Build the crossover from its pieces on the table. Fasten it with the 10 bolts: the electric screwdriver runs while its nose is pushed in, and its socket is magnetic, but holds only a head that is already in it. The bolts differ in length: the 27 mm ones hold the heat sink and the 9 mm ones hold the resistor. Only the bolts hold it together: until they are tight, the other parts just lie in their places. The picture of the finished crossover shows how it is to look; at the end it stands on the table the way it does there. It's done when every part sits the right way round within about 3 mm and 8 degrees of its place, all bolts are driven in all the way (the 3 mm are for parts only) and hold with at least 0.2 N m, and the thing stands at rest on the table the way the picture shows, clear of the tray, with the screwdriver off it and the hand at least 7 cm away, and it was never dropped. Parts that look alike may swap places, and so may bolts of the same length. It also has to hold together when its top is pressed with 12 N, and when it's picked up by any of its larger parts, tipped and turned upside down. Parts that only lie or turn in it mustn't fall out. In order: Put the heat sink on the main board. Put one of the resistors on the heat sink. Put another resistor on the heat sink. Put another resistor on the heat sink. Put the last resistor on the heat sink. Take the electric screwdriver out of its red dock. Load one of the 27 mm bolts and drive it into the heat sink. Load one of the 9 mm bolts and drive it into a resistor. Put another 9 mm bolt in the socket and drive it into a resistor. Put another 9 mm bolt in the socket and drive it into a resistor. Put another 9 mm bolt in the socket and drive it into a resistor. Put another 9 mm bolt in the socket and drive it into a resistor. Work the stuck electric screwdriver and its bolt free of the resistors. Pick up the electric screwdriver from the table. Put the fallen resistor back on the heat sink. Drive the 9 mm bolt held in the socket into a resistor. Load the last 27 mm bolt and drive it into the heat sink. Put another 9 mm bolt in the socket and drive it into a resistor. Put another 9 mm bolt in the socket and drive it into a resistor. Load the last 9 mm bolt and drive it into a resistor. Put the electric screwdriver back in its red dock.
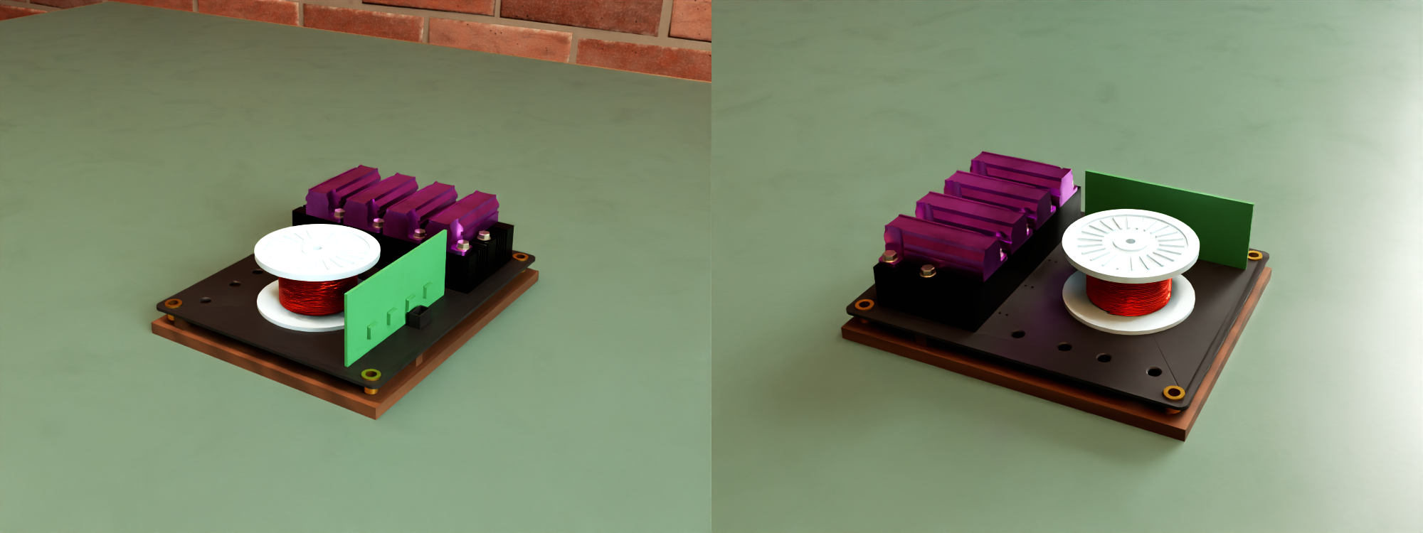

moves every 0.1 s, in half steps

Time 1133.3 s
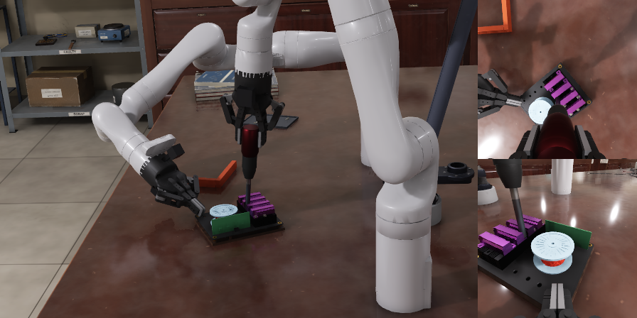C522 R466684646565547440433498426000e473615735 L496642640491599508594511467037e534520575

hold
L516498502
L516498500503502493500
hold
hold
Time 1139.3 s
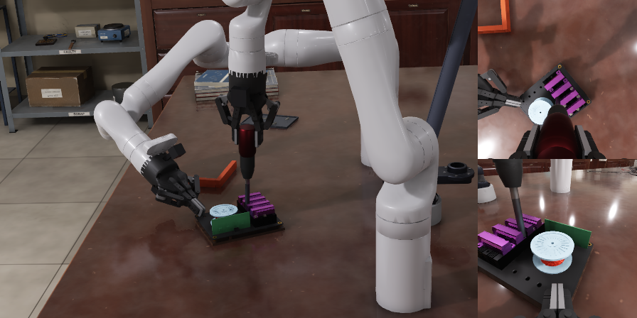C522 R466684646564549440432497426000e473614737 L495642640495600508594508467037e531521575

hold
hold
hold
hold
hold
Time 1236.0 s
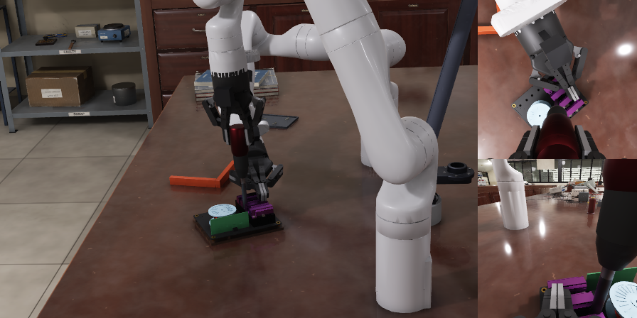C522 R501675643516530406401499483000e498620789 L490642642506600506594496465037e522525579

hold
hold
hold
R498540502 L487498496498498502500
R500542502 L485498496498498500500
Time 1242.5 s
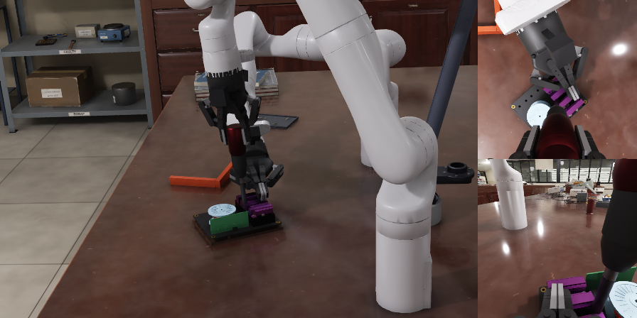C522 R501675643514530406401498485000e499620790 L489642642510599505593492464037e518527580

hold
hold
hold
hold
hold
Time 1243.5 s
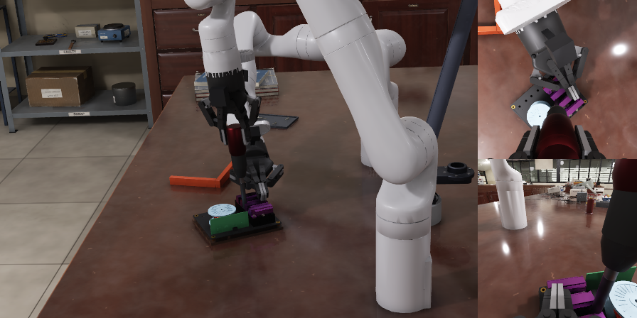C522 R501675643514530406401498485000e499620790 L489642642510599505593492464037e518527580

hold
hold
hold
hold
hold
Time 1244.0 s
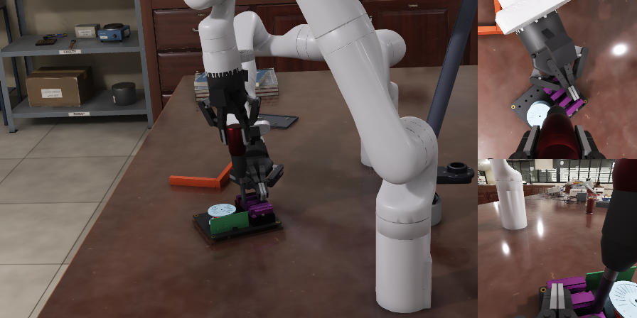C522 R501675643514530406401498485000e499620790 L489642642510599505593493464037e518526579

hold
hold
hold
hold
hold
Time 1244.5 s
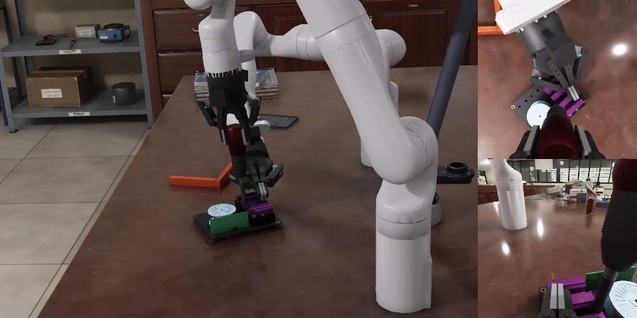C522 R501675643514530406401498485000e499620790 L488642642510599505593492464037e518527580

hold
hold
hold
hold
hold
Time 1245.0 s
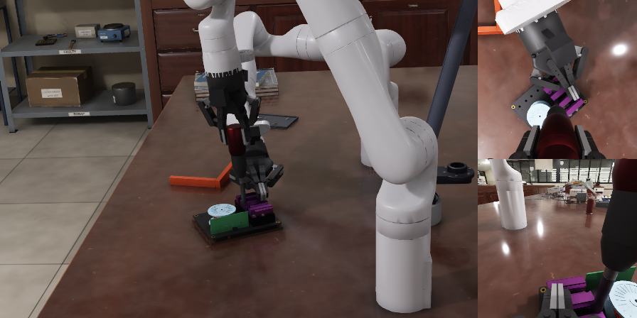C522 R501675643514530406401498485000e499620790 L488642642510599505593493464037e518526579

hold
hold
hold
R512544498 L465496493
hold
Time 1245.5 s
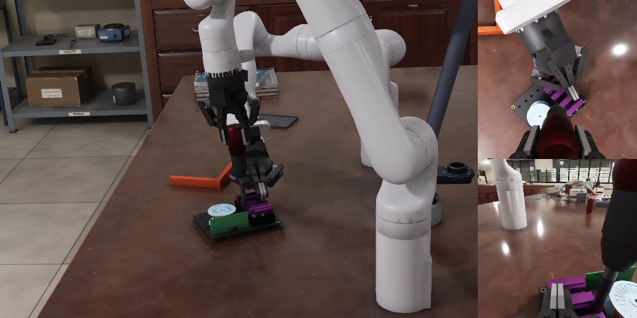C522 R501675643514530406401498485000e499620790 L488642642510599505593492464037e518527579

R514544498 L463496494
hold
R516544498 L463496494497496492500
hold
hold
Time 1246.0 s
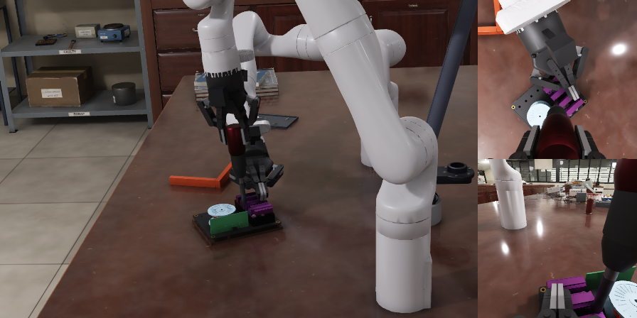C522 R501675643514530406401498485000e499620791 L488642642510599505593492464037e517527580

hold
hold
hold
hold
hold
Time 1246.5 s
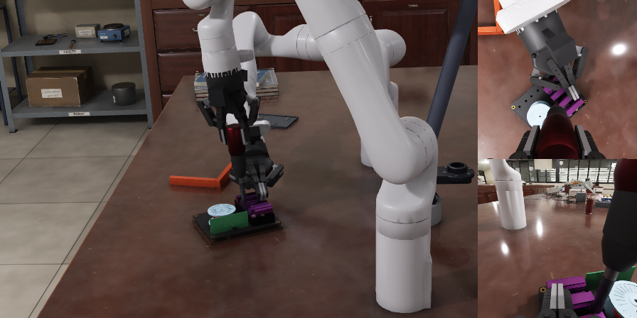C522 R501675643513530406401498485000e499621791 L488642642510599505593492464037e517527580

hold
hold
hold
hold
hold
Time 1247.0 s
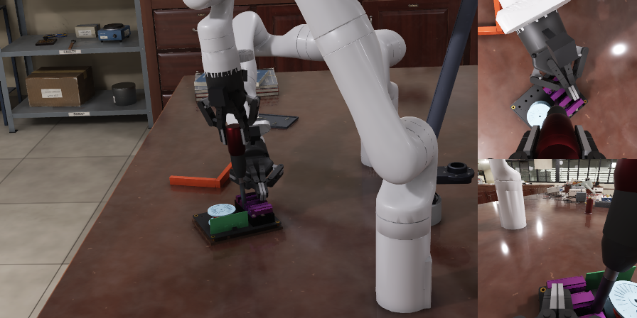C522 R501675643513530406401498485000e499620791 L488642642510599505593492464037e517527580

hold
hold
hold
hold
hold
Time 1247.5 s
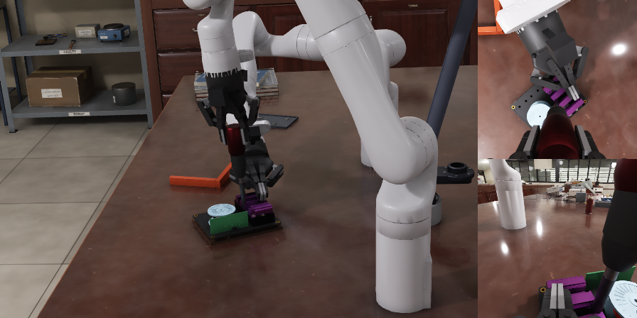C522 R501675643513530406401498485000e499621791 L488642642510599505593492464037e517527580

hold
hold
hold
R516544498
hold
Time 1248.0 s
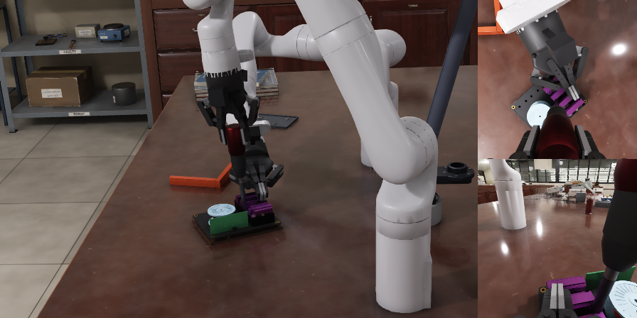C522 R501675643513530406401498485000e499621791 L488642642510599505593492464037e517527580

hold
hold
hold
hold
hold
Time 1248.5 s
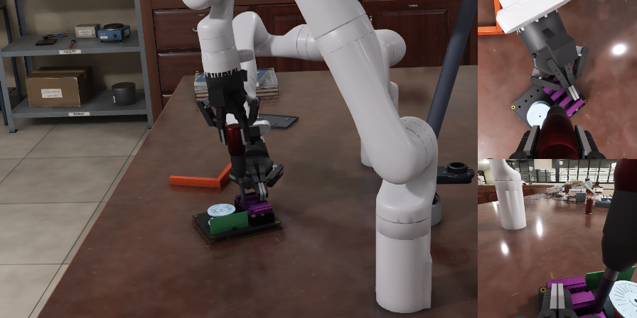C522 R501675643513530406401498485000e499621791 L488642642510599505593492464037e517527580

hold
hold
hold
hold
hold
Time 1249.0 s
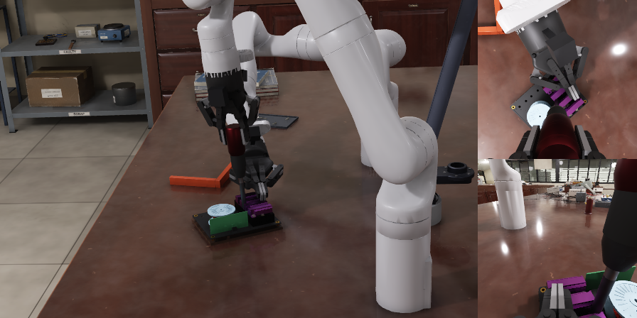C522 R501675643513530406401498485000e499621791 L488642642510599505593492464037e517527580

hold
hold
hold
hold
hold
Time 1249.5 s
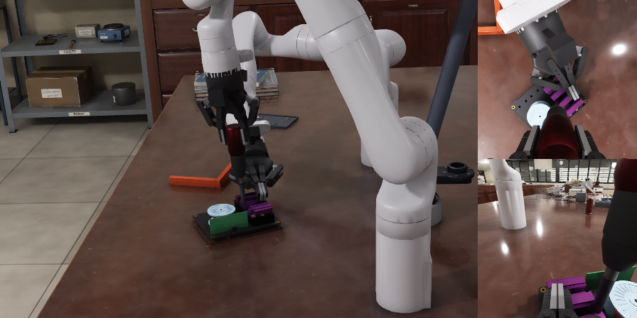C522 R501675643513530406401498485000e499620791 L488642642510599505593492464037e517527580

hold
hold
hold
L463496494
hold
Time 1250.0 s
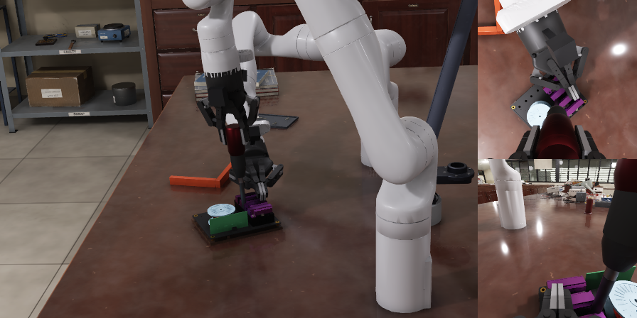C522 R501675643513530406401498485000e499620791 L488642642510599505593492464037e517527580

L461498494
L461498494
R518542497 L459498494
hold
hold
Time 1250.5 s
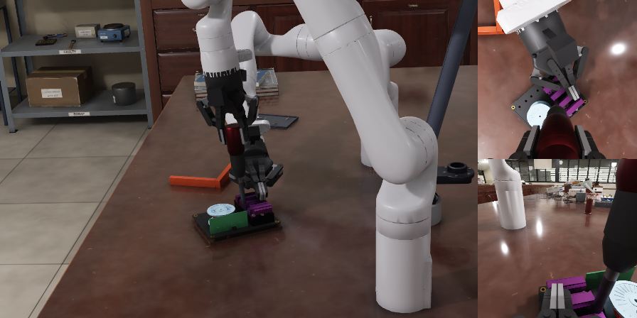C522 R501675643513531406401498486000e499620791 L488642643511599504593491464037e517527580

hold
hold
hold
hold
hold
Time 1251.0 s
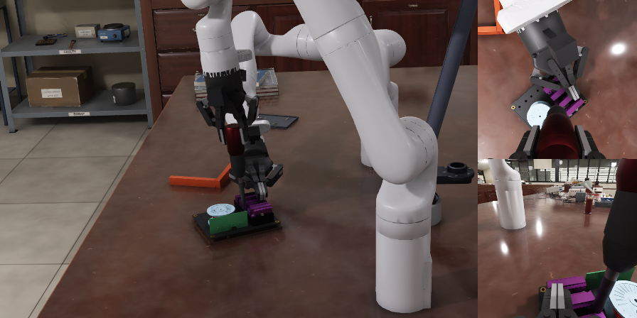C522 R501675643513531406401498486000e499620791 L488642643511599504593491464037e517527580

hold
hold
hold
hold
hold
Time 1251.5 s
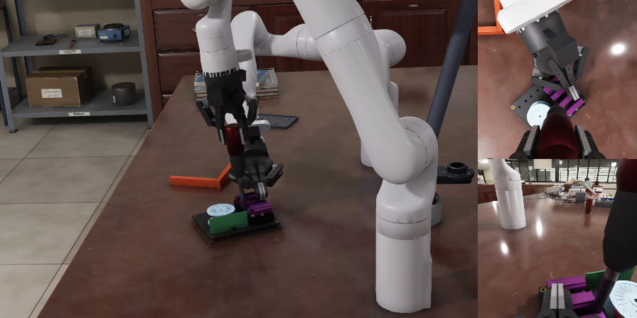C522 R501675643513531406401498486000e499620791 L488642643511599504593491464037e517527580

hold
hold
hold
hold
hold
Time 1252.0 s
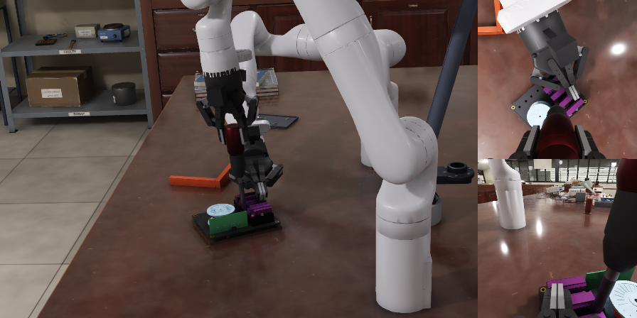C522 R501675643513531406401498486000e500620791 L488642643511599504593491464037e517527580

hold
hold
hold
hold
hold
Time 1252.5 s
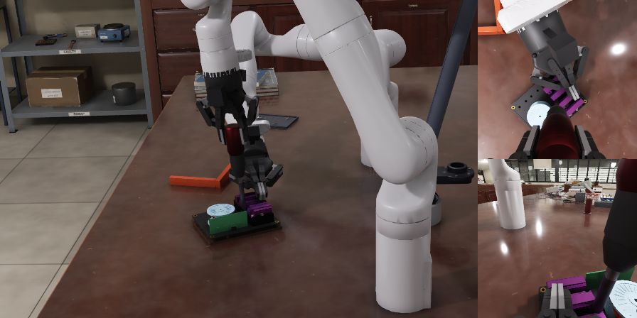C522 R501675643513531406401498486000e500620791 L488642643511599504593492464037e517527580

hold
hold
hold
hold
hold
